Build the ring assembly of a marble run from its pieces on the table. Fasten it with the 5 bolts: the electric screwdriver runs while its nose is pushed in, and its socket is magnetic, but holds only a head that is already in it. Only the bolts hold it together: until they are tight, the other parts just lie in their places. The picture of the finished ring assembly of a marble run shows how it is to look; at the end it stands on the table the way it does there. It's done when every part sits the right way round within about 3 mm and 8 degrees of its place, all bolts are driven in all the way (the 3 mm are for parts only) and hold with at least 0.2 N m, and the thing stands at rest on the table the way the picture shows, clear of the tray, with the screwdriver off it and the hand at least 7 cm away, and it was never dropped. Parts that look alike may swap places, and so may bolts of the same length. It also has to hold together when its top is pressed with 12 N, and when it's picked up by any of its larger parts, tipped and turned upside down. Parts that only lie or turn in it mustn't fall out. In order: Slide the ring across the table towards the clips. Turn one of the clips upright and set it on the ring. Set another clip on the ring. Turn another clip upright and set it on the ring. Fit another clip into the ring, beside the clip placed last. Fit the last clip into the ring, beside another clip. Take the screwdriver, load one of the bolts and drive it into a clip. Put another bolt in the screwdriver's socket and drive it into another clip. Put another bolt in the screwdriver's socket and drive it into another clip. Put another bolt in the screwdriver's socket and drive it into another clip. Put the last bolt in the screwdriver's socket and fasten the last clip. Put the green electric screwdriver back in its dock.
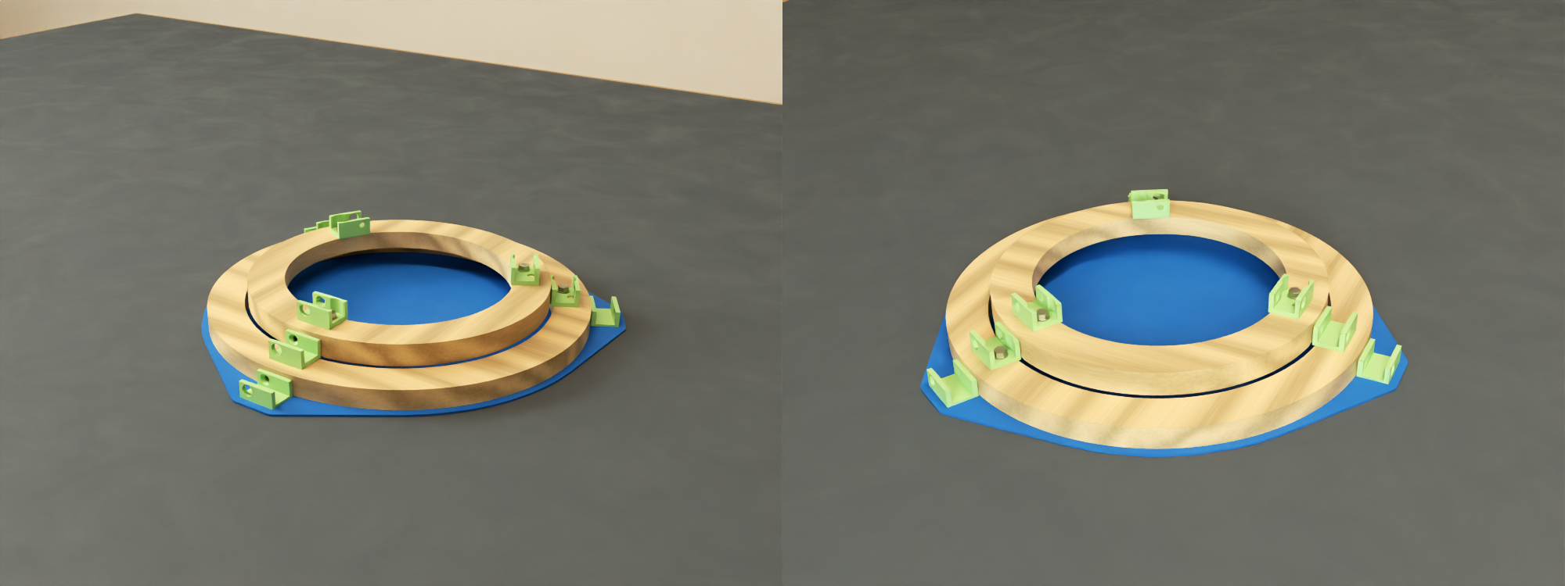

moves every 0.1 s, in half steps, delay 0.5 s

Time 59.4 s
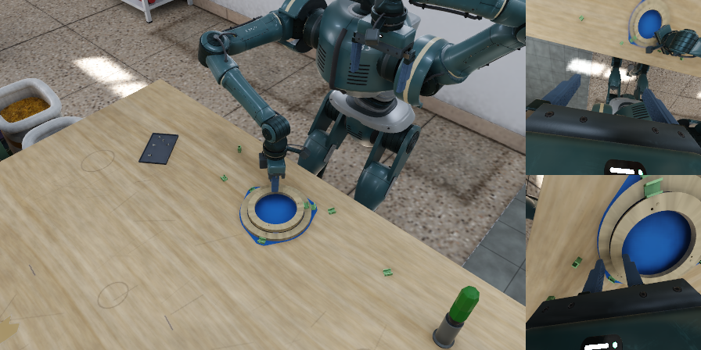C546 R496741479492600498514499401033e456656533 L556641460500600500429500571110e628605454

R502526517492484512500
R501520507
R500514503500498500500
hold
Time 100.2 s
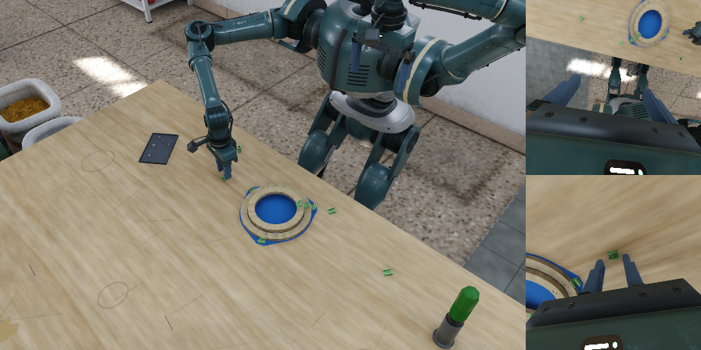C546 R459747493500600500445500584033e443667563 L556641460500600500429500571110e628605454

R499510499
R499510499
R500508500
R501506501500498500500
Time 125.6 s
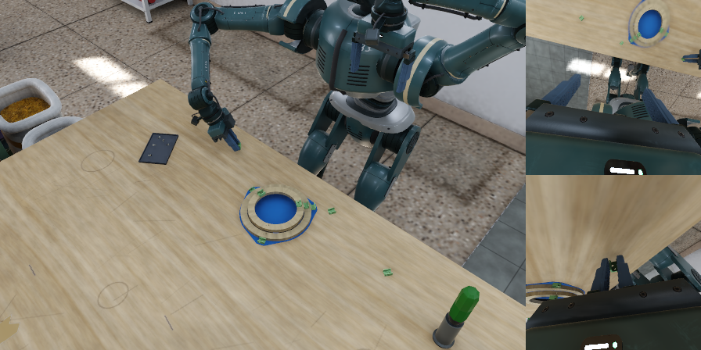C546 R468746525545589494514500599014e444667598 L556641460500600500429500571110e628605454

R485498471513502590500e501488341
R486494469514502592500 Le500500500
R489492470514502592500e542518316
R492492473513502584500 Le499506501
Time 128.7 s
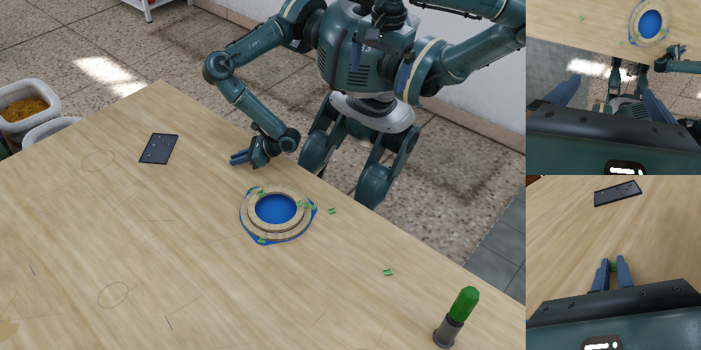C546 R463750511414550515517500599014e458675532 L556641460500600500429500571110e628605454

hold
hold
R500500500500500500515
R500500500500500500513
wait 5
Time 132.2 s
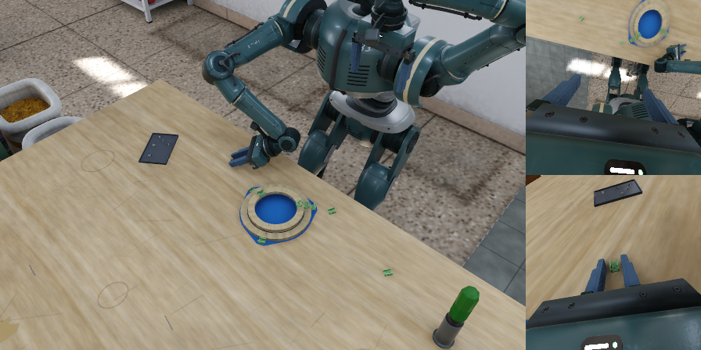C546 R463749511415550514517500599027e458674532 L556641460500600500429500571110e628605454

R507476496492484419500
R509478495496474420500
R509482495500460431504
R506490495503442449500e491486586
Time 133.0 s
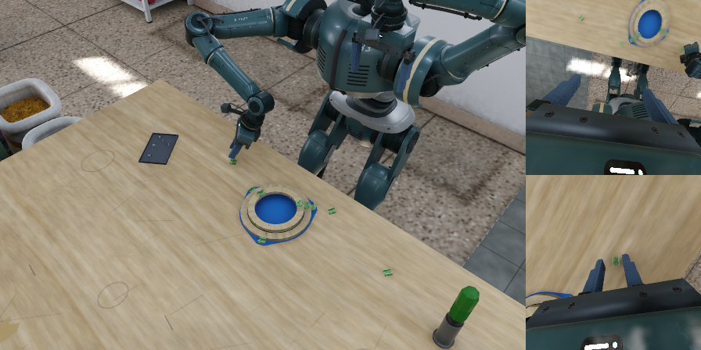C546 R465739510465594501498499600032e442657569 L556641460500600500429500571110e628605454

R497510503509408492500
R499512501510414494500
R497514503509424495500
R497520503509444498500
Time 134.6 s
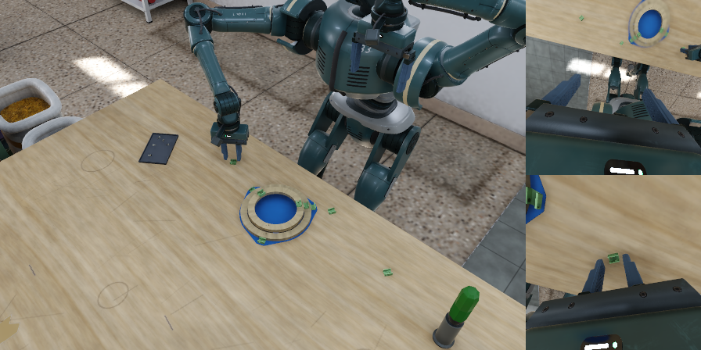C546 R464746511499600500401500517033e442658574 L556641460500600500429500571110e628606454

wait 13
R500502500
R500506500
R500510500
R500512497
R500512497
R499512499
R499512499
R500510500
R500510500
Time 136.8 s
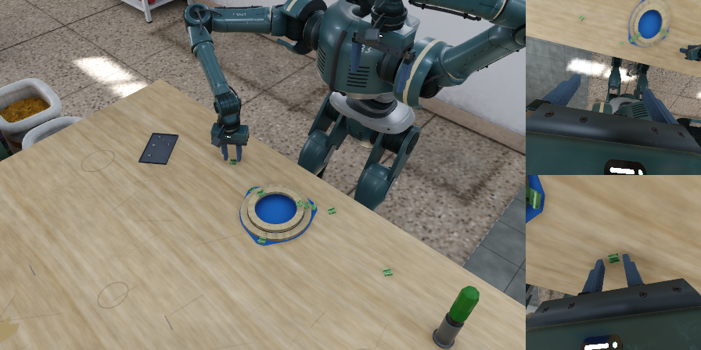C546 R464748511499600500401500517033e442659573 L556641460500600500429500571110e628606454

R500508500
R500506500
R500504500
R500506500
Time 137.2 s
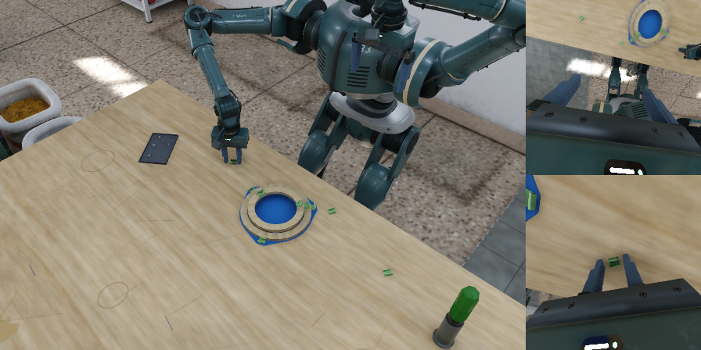C546 R464750510500600500401500517033e442660573 L556641460500600500429500571110e628606454

R500506500
R500500500
hold
hold
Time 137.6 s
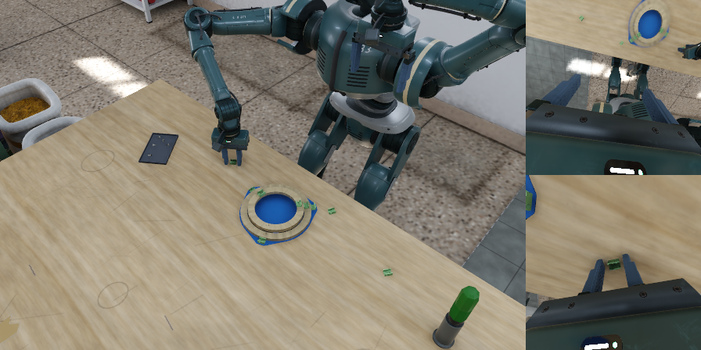C546 R464752510499600500401499517033e442661572 L556641460500600500429500571110e628606454

hold
hold
hold
hold
hold
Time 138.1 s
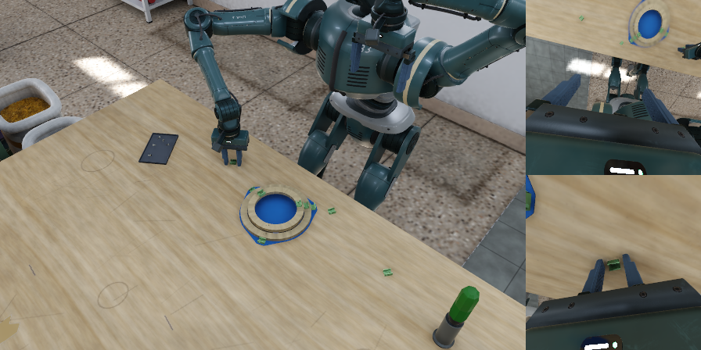C546 R464752510499600500401500517033e442661572 L556641460500600500429500571110e628606454

R500498500500500500467
hold
hold
hold
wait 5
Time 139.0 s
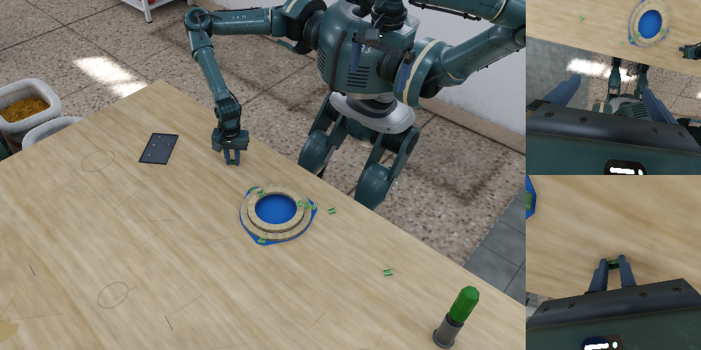C546 R464752510499600500401500517019e442661572 L556641460500600500429500571110e628606454

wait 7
R500498500
R500494500
R501484499
R502474493
R507464478500502500500
R517456458500504500500
R525454438500506500500
R532458418500508500500
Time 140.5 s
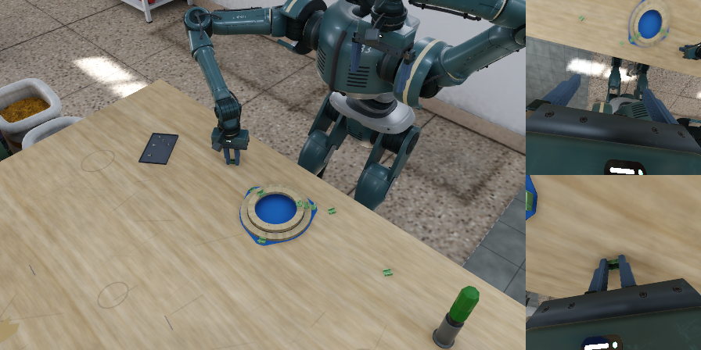C546 R464750510500600500401500517019e442661573 L556641460500600500429500571110e628606454

R537472406500508500500
R541486402500508500500e529496403
R541494399499510499500
R540494395497510500500
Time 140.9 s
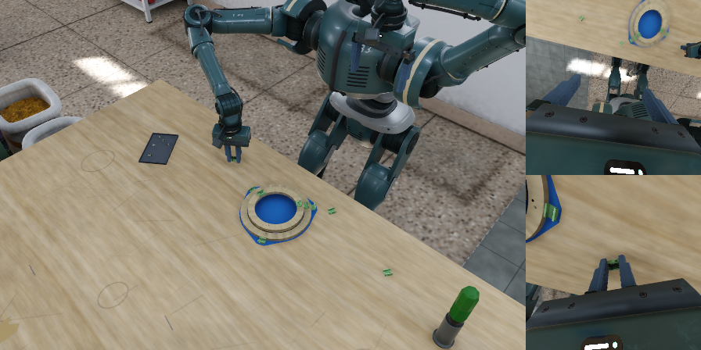C546 R467742502499600500402500519019e443657567 L556641460500600500429500571110e628606454

R540500398500510500500
R540500398500510500500
R540498398499510501500
R540494398499508501500
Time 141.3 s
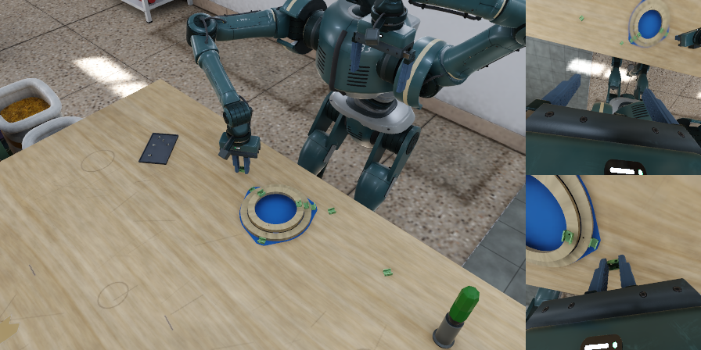C546 R475737482500600500403500525019e449656547 L556641460500600500429500571110e628605454

R538496405497508500500
R532498418497508500500
R522506440
R511514464499502501500
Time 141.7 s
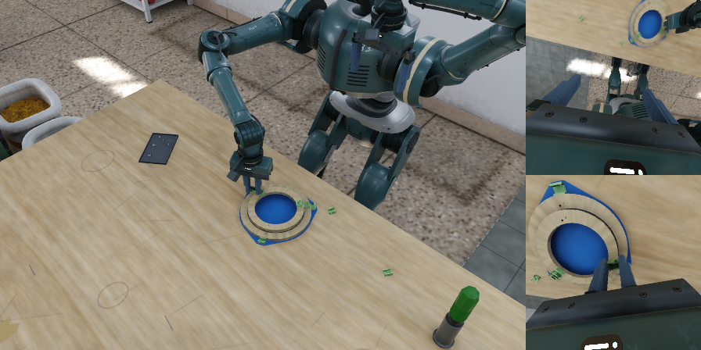C546 R484737461500600501405500533019e460660528 L556641460500600500429500571110e628605454

R504518483
R500514494
R499508499
hold
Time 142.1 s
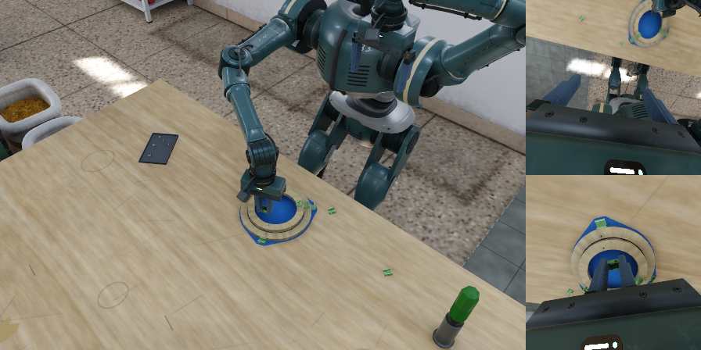C546 R491737443500600500407500537019e475665514 L556641460500600500429500571110e628605454

hold
hold
hold
hold
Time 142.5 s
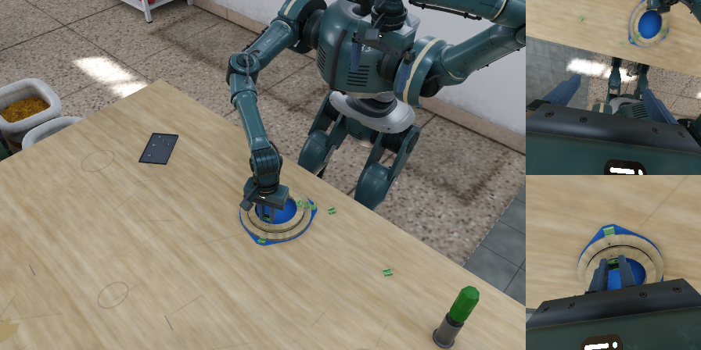C546 R492740441500600499407500538019e477667513 L556641460500600500429500571110e628605454

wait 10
R499504499
R499510499
R499512499
R499512499
R500512497
R500512497
R499512499
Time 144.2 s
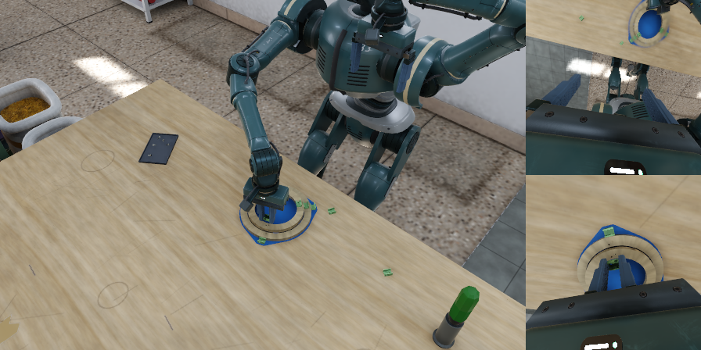C546 R491740441500600499407500538019e478668513 L556641460500600500429500571110e628605454

R497510500500502500500
R500508500
R500506500
R500506500
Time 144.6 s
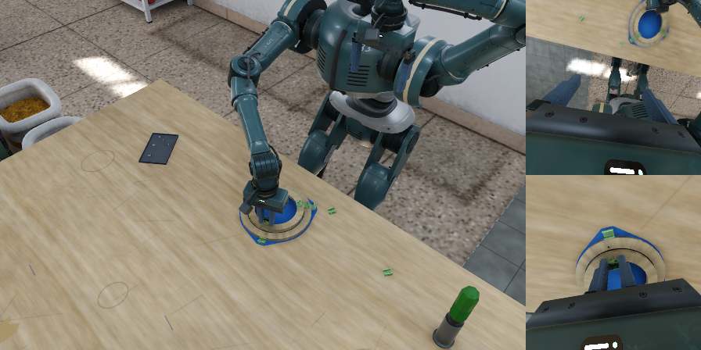C546 R491743441500600499407500537019e479669512 L556641460500600500429500571110e628605454

R500506500
R500506500
R500506500
R500508500
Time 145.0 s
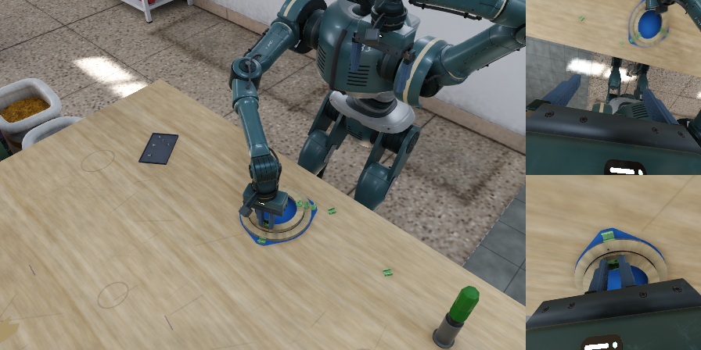C546 R491745440500600499408500538019e479670512 L556641460500600500429500571110e628605454

R500510500
R500512500
R500500500
hold
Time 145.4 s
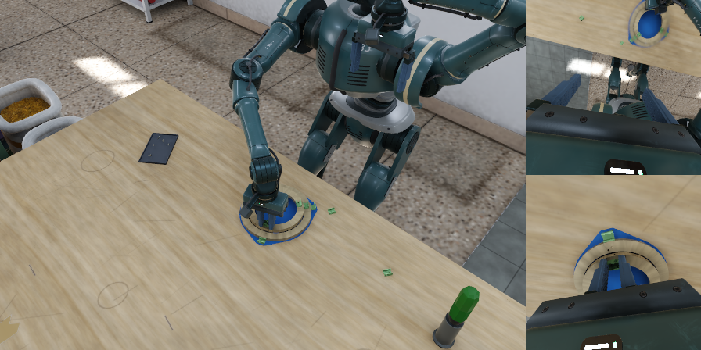C546 R491746440500600499408500538019e479671512 L556641460500600500429500571110e628605454

hold
hold
hold
hold
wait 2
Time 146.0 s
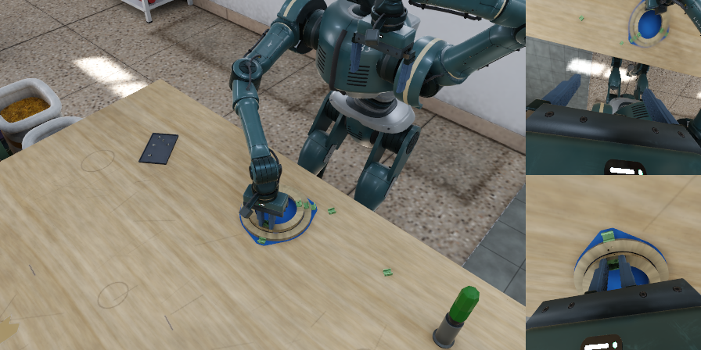C546 R491746440500600499408500538019e479671512 L556641460500600500429500571110e628605454

R500502500500500500514
R500502500500500500511
hold
hold
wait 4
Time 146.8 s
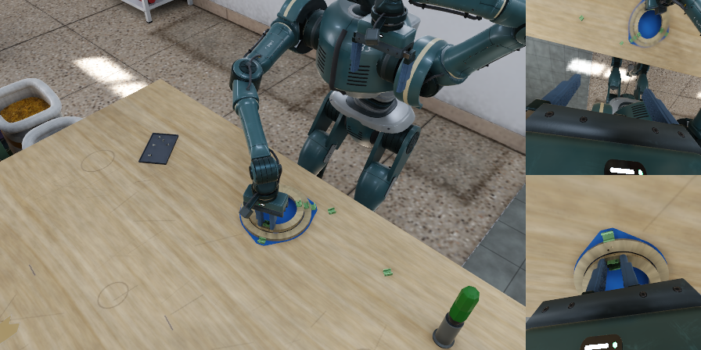C546 R491746441500600499408500538030e479671512 L556641460500600500429500571110e628605454

hold
hold
hold
hold
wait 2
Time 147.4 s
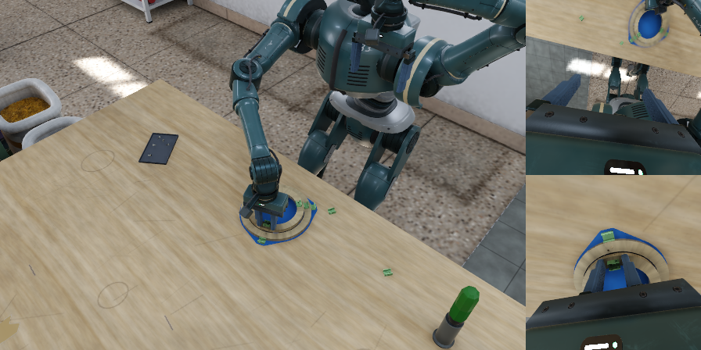C546 R491746441500600499408500538030e479671512 L556641460500600500429500571110e628605454

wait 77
L502500496500496500500
L505500490499490501500
L511500485498484504500
L515500478498478504500
L522500470498472504500e526506509
L525500465498466504500
L531502462498460507500e536514511
R500500500 L537504457498454507500
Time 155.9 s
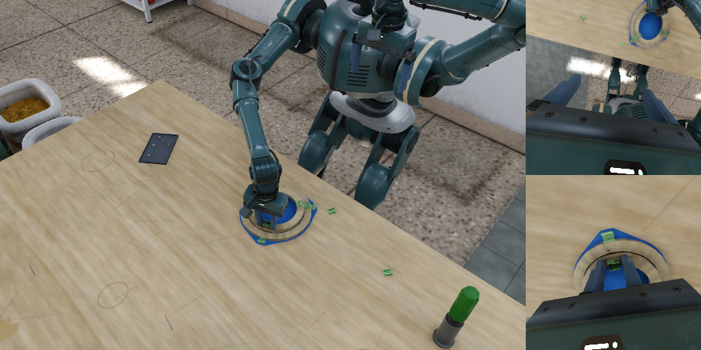C546 R491746440500600499408500538030e479671512 L556641458499600499426500567110e630606454

L541506453499450508500e543524513
L544510450501446510500
L548514449504442510500e547532511
L551520449506438510500
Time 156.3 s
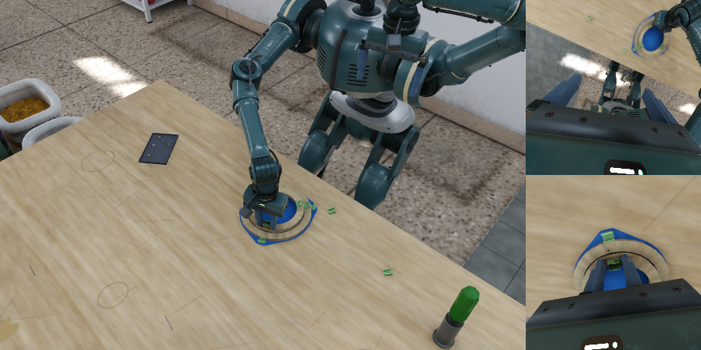C546 R491746441500600499408500538030e479671512 L561641452496600498413497550110e636608456

L553526451506436510500e548542509
L554534452509436510500
L551540455512436511500e544550504
L546546459515436511500
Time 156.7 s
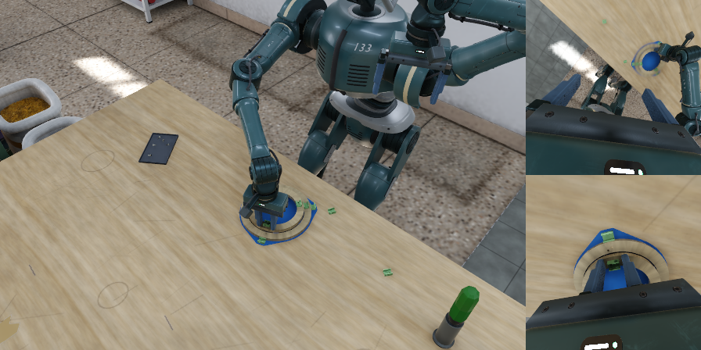C546 R491746441500600499408500538030e479671512 L569643442490599496401491514110e646614458

L541552461516438509500
L533560465519438507500e526562490
L524566470521440506500e521564484
L513570475521444503500e514564480
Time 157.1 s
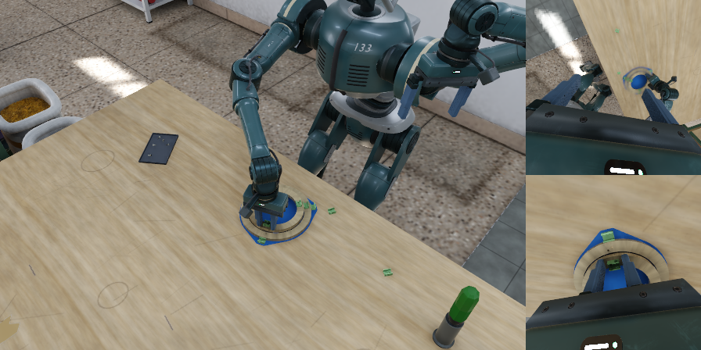C546 R491746441500600499408500538030e479671512 L580649432484599497407483468110e655625458

L504570480523446501500e506562476
L495572483523448499500e499562474
L487568488521452497500e493558471
L478566493519456494500e486554467
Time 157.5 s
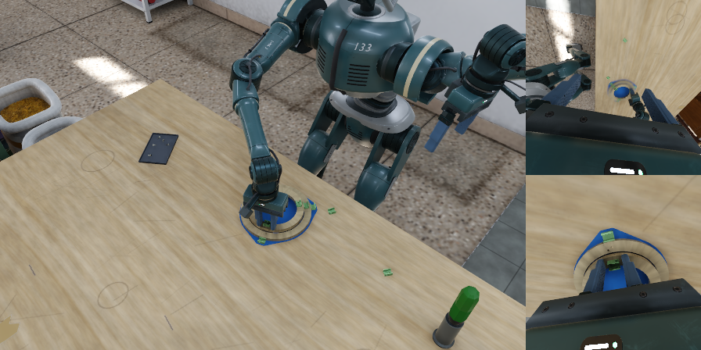C546 R491746441500600499408500538030e479671512 L588660424477597501432485428110e662638457

L470562497517460493500e481546466
L466560498516462491500e477540465
L463554501512464489500
L460546503508466488500
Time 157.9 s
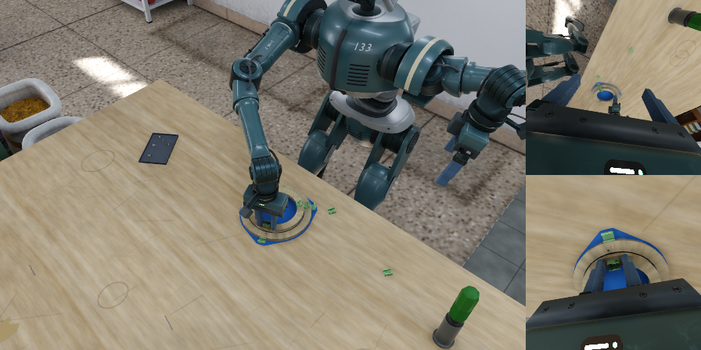C546 R491746441500600499408500538030e479671512 L588675420475596508465498406110e662651452

L461542505506470486500
L463538503505472488500e465518467
L466532504502472487500e466508471
L467528505499474487500e469500474
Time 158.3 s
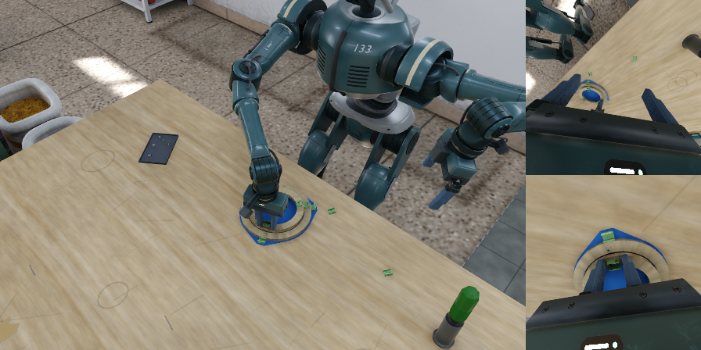C546 R491746441500600499408500538030e479671512 L582688419477597513494512401110e657659444

Re500504500 L471524504497478487500e467496475
L476522503494480487500e470494478
L479516500494478487500e471492480
Re499500499 L480514502494480490500e474488483
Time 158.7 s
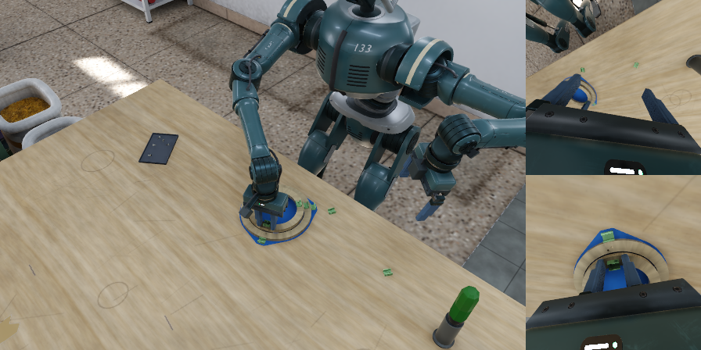C546 R491746440500600499408500538030e479670512 L574697420484598513517516403110e650663438

L486512499494484490500
R500500500 L489504496492486491500e479488489
L490502498493488493500
L494508500496490496500
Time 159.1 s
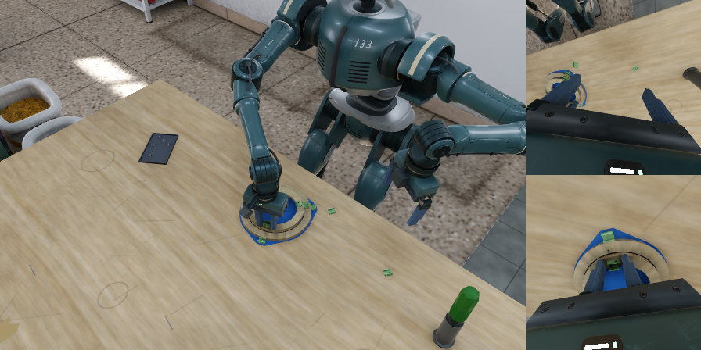C546 R491746441500600500408500538030e480670512 L568701420492599508534510406110e644662433

L497506500496494496500e492492497
Re497504500 L497502500497496497500
L497500500e497494500
Re496506501
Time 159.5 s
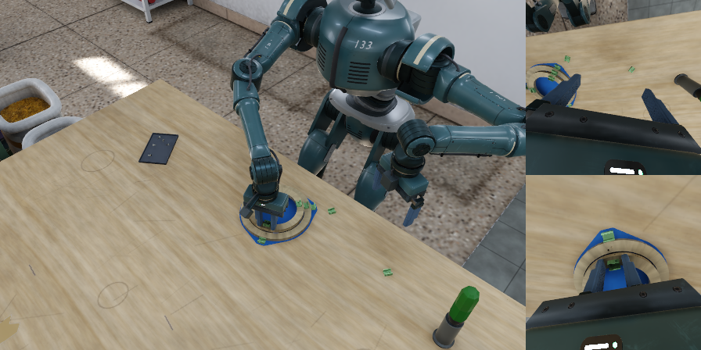C546 R491746440500600500408500538030e480670512 L565703420498600503545504411110e640660430

Le503490503
L501502501500500500500
hold
hold
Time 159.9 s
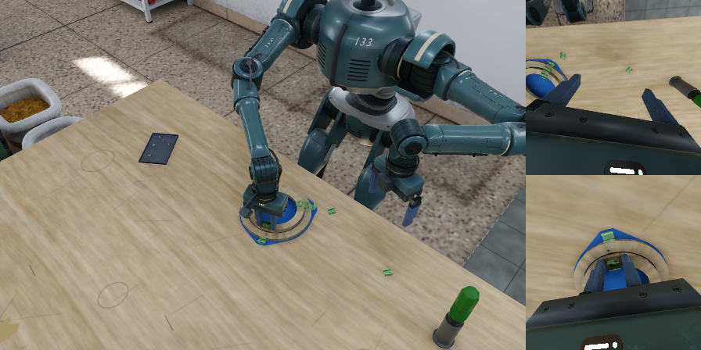C546 R491746440500600499408500538030e480671512 L564705420500600500549500413110e638660429

hold
hold
L500500500500500500497
R500496500 L500506497500494500500
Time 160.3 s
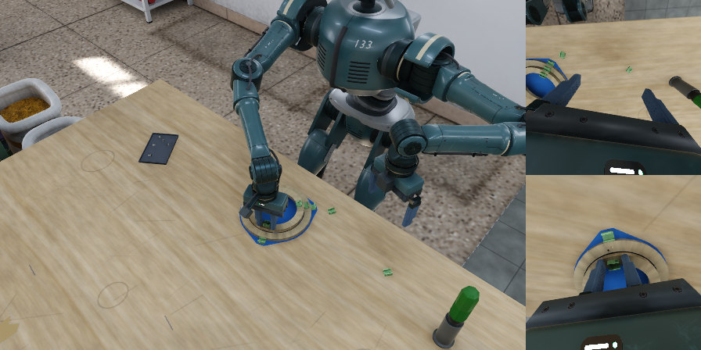C546 R491746440500600500408500538030e480671512 L564704420500600500549500413110e639659430

R500490500 L502512493499488501490
R500478503 L502526487499474501500
R497466508 L505540482500462500486
R492448518 L506552476500452500500
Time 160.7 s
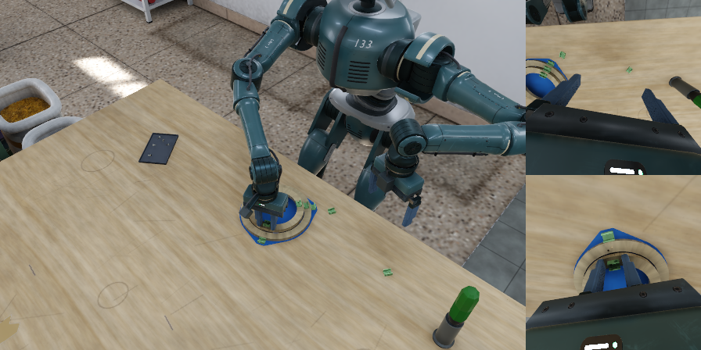C546 R491746440500600499408500538030e480671512 L564704420500600500549500413110e639659430

R490434531500500500504 L507560472500444500483
R483428547 L507562472500442500500
R479430561 L507562472500442500482
R474444576501500499497 L507560472500442500500
